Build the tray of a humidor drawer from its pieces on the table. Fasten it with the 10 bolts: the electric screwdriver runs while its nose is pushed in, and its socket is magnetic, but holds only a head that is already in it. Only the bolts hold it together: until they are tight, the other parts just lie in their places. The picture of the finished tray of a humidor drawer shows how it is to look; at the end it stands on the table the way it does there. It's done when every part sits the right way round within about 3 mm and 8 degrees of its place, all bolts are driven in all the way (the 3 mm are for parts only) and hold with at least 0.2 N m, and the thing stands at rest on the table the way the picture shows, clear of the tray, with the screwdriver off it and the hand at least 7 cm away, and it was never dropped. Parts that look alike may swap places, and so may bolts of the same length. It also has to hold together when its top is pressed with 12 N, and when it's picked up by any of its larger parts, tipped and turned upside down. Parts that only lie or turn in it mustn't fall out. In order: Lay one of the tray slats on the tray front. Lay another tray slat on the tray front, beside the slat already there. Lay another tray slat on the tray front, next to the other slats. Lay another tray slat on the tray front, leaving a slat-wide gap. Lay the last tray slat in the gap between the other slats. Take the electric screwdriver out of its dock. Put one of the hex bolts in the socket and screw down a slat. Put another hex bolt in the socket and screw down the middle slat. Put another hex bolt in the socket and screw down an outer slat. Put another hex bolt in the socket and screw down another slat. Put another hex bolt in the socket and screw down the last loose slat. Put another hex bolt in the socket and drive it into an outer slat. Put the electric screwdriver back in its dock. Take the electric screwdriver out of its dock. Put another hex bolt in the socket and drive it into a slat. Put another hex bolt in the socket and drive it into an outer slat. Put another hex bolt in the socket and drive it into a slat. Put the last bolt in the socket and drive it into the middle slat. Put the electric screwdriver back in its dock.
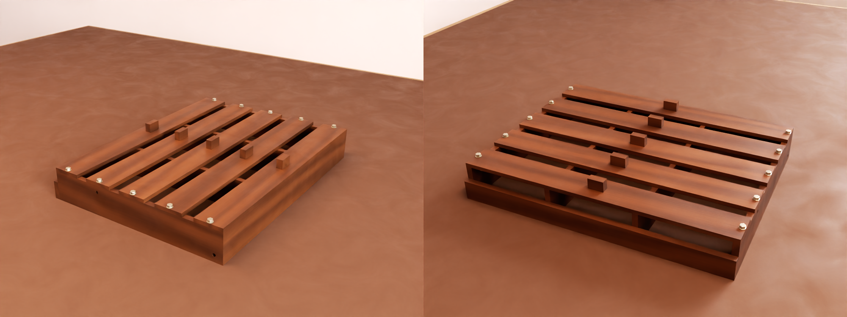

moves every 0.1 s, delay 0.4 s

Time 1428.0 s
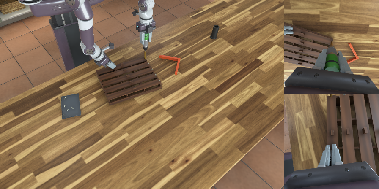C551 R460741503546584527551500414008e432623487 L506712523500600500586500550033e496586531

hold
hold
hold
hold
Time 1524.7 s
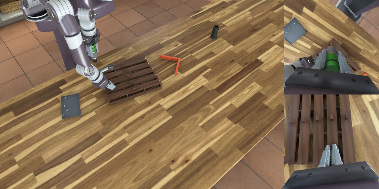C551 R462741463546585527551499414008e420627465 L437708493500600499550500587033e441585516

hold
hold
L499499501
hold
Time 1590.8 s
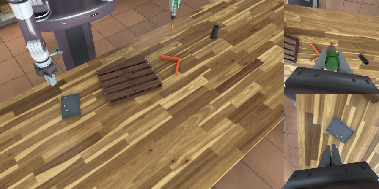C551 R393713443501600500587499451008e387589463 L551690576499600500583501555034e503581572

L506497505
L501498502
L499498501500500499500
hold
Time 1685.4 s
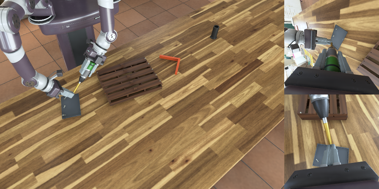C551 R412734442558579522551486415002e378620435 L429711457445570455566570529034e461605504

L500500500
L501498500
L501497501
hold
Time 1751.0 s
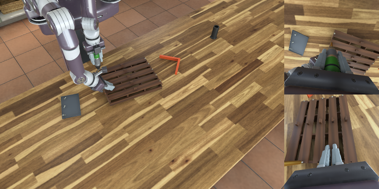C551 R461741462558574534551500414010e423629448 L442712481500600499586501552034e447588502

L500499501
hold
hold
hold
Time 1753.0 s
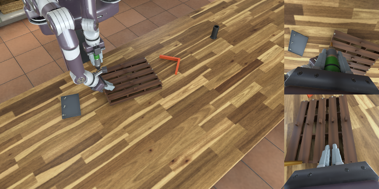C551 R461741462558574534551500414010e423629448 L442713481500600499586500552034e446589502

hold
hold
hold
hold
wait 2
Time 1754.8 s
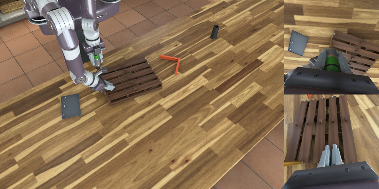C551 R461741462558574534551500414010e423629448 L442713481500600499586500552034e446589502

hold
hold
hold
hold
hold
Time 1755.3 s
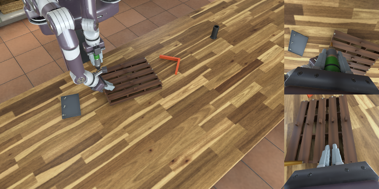C551 R461741462558574534551500414010e423629448 L442713481500600499586500552034e446589502

hold
hold
hold
hold
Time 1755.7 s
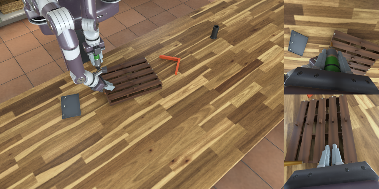C551 R461741462558574534551500414010e423629448 L442713481500600499586500552034e446589502

hold
hold
hold
hold
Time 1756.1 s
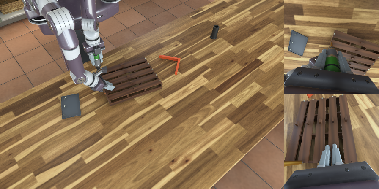C551 R461741462558574534551500414010e423629448 L442713481500600499586500552034e446589502

hold
hold
hold
hold
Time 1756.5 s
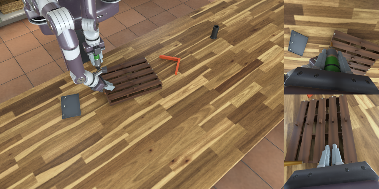C551 R461741462558574534551500414010e423629448 L442713481500600499586500552034e446589502

hold
hold
hold
hold
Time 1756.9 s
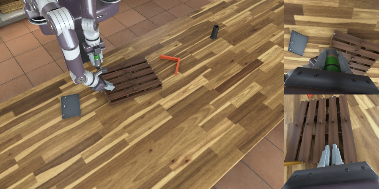C551 R461741462558574534551500414010e423629448 L442713481500600499586500552034e446589502

hold
hold
hold
hold
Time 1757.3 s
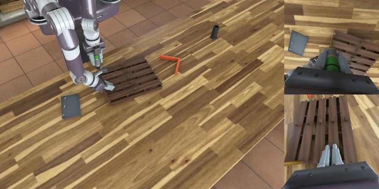C551 R461741462558574534551500414010e423629448 L442713481500600499586500552034e446589502

hold
hold
hold
hold
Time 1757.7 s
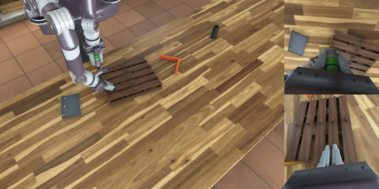C551 R461741462558574534551500414010e423629448 L442713481500600499586500552034e446589502

hold
hold
hold
hold
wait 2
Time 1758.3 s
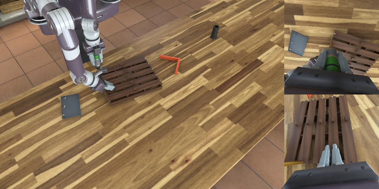C551 R461741462558574534551500414010e423629448 L442713481500600499586500552034e446589502

hold
hold
hold
hold
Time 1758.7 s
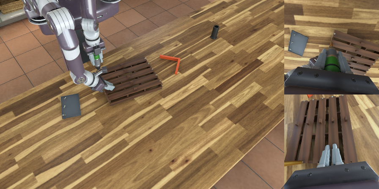C551 R461741462558574534551500414010e423629448 L442713481500600499586500552034e446589502

hold
hold
hold
hold
hold
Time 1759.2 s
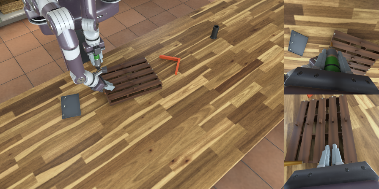C551 R461741462558574534551500414010e423629448 L442713481500600499586500552034e446589502

hold
hold
hold
hold
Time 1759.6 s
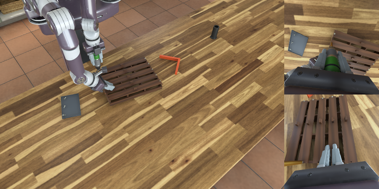C551 R461741462558574534551500414010e423629448 L442713481500600499586500552034e446589502

hold
hold
hold
hold
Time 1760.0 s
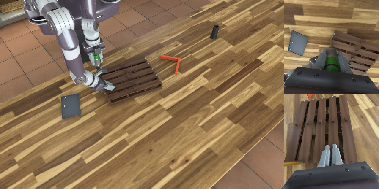C551 R461741462558574534551500414010e423629448 L442713481500600499586500552034e446589502

hold
hold
hold
hold
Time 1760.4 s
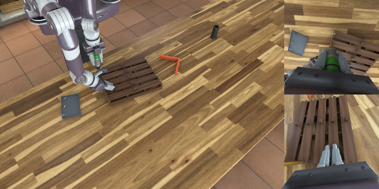C551 R461741462558574534551500414010e423629448 L442713481500600499586500552034e446589502

hold
hold
hold
hold
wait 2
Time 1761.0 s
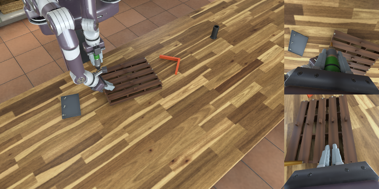C551 R461741462558574534551500414010e423629448 L442713481500600499586500552034e446589502

hold
hold
hold
hold
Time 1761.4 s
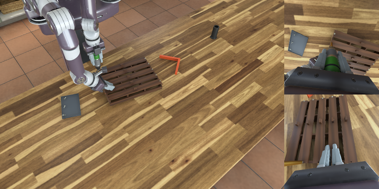C551 R461741462558574534551500414010e423629448 L442713481500600499586500552034e446589502

hold
hold
hold
hold
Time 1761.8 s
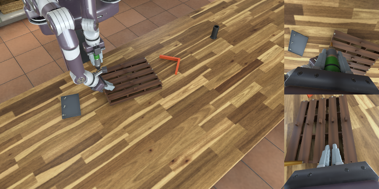C551 R461741462558574534551500414010e423629448 L442713481500600499586500552034e446589502

L500499501
L500501501
L500502501
L500503502
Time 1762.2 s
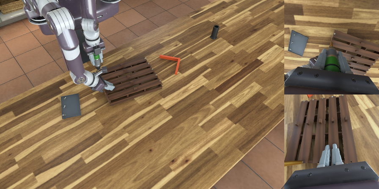C551 R461741462558574534551500414010e423629448 L442713481500600499586500552034e446589502

L500503502
L500502501
hold
hold
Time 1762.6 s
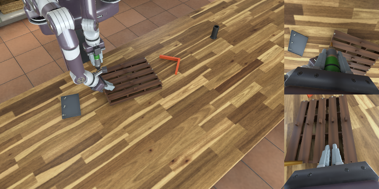C551 R461741462558574534551499414010e423629448 L442713481500600499586500552034e446589501

hold
L501502501
hold
L500502501
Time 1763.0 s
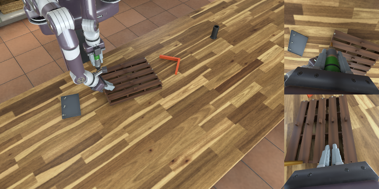C551 R461741462558574534551499414010e423629448 L442714481500600499586500552034e446590501

hold
L500502501
hold
hold
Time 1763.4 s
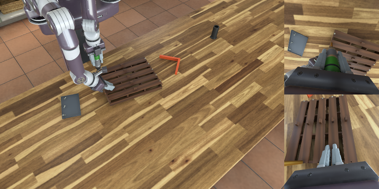C551 R461741462558574534551499414010e423629448 L443714481500600499586501552034e447590501

L500502501
hold
L500502501
hold
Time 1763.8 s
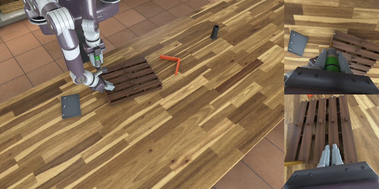C551 R461741462558574534551499414010e423629448 L442714481500600500586500552034e446590501

hold
hold
hold
hold
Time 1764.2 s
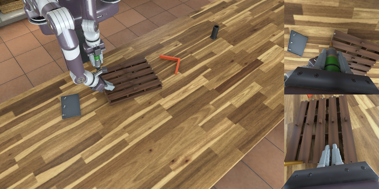C551 R461741462558574534551499414010e423629448 L442714481500600500586500552034e446590501

hold
hold
hold
hold
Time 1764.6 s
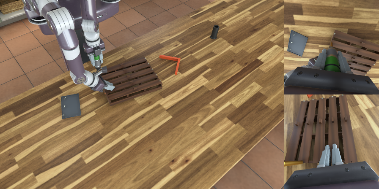C551 R461741462558574534551499414010e423629448 L442714480500600500586500552034e446590501

hold
hold
hold
hold
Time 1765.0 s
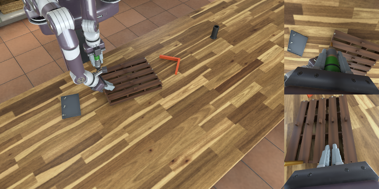C551 R461741462558574534551499414010e423629448 L442714481500600499586500552034e446590501

hold
hold
hold
L500502501
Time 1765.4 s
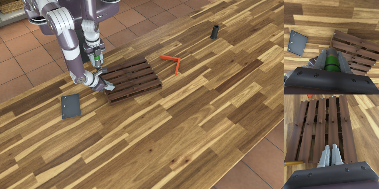C551 R461741462558574534551500414010e423629448 L442714480500600500586500552034e446590501

hold
hold
hold
L500502501
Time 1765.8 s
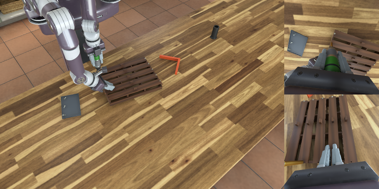C551 R461741462558574534551500414010e423629448 L442714480500600500586500552034e446590501

L501502501
hold
L500502502
hold
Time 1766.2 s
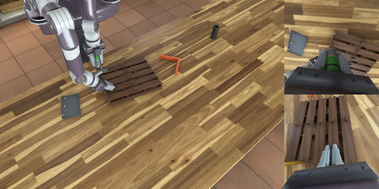C551 R461741462558574534551499414010e423629448 L442714480500600500586500552034e446590501

hold
hold
L500502501
R500499501500500500500 L500499501
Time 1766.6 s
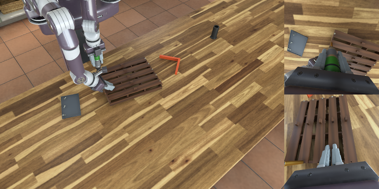C551 R461741462558574534551500414010e423629448 L443714480500600499586501552034e447590501

hold
hold
hold
hold
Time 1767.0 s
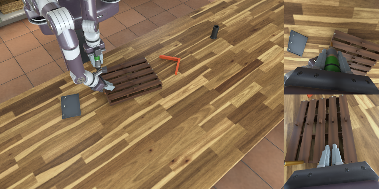C551 R461741462558574534551500414010e423629448 L442714480500600499586500552034e446590501

hold
hold
hold
hold
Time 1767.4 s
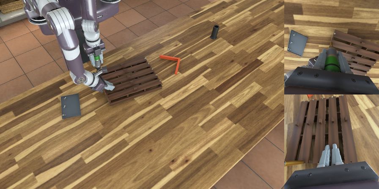C551 R461741462558574534551500414010e423629448 L443714480500600499586500552034e446590501

hold
hold
hold
hold
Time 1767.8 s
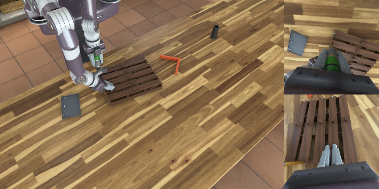C551 R461741462558574534551500414010e423629448 L443714480500600499586500552034e446590501

hold
hold
hold
R500501501 L500500502
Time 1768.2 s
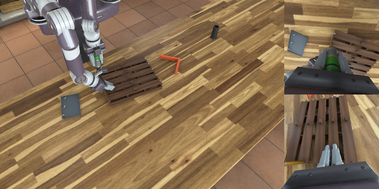C551 R461741462558574534551500414010e423629448 L443714480500600499586500552034e446590501

R500502501 L500499501
R500503501500500501500 L500498501
hold
hold
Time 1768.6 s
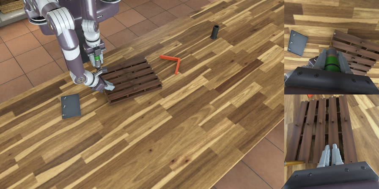C551 R461741462558574534551500414010e423629448 L443714480500600499586500552034e446590501

hold
hold
hold
hold
